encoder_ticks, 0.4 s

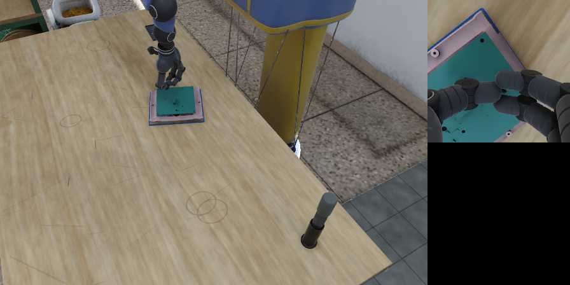R joints 99 4 -118 115 -70 4 -10, 530 60 840, -7 -17 -98, -88 -45 14, 0, tips 0 -9 157, 15 5 159, -15 5 159. Torso joints 723. Base. Camera 895 1081 1696, -32 -58 -75, -88 48 1
3170,2098,710,3353,1247,2090,1932,0,0,-9,157,15,5,159,-15,5,159,723,0,0,2048

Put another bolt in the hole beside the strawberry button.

3177,2023,698,3261,1267,2144,1964,0,0,-8,157,15,5,159,-15,4,159,721,0,0,2048
